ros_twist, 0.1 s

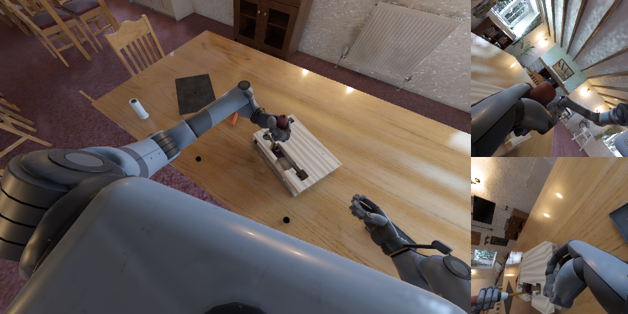R 358 -287 121, 36 93 1, 77 -29 -57, 0, tips 18 39 107, 24 50 109, 6 43 72, -13 41 64. L 430 -20 211, -91 -42 2, -42 91 -3, 0, tips 38 -59 105, 24 -37 71, 6 -36 70, -12 -32 65. Base. Head 21 62. Camera 109 23 648, 44 17 -88, 36 -93 0

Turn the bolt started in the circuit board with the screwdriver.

right_twist: {linear: {x: 0.000, y: 0.000, z: 0.000}, angular: {x: 0.00, y: 0.00, z: 0.00}}
right_gripper: {position: 0.000}
right_thumb: {thumb_x: 0.000, thumb_y: 0.000, thumb_z: 0.000}
right_index: {index_x: 0.000, index_y: 0.000, index_z: 0.000}
right_middle: {middle_x: 0.000, middle_y: 0.000, middle_z: 0.000}
right_ring: {ring_x: 0.000, ring_y: 0.000, ring_z: 0.000}
left_twist: {linear: {x: 0.000, y: 0.000, z: 0.000}, angular: {x: 0.00, y: 0.00, z: 0.00}}
left_gripper: {position: 0.000}
left_thumb: {thumb_x: 0.000, thumb_y: 0.000, thumb_z: 0.000}
left_index: {index_x: 0.000, index_y: 0.000, index_z: 0.000}
left_middle: {middle_x: 0.000, middle_y: 0.000, middle_z: 0.000}
left_ring: {ring_x: 0.000, ring_y: 0.000, ring_z: 0.000}
cmd_vel: {linear: {x: 0.000, y: 0.000}, angular: {z: 0.00}}
head: {pan: 0.00, tilt: 0.00}
